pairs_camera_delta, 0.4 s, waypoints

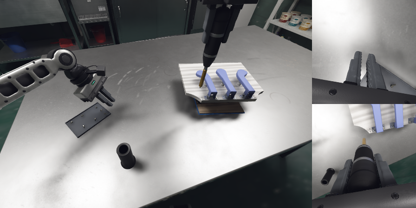R 147 -167 349, 0 67 74, 100 -3 2, 37. L -180 -10 550, 45 57 68, -31 82 -48, 11. Base. Head -4 48. Camera 1221, 0 -67 -74

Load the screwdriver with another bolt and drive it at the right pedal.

R: position x=+83 y=-6 z=+8 rotation rx=+0.1 ry=+0.2 rz=-0.1 grip=-10 | L: position x=-74 y=+5 z=+29 rotation rx=+1.7 ry=-10.2 rz=+25.1 | base forward=+0 left=+0 turn_left=+0.0 | head pan=-0.1 tilt=+0.0
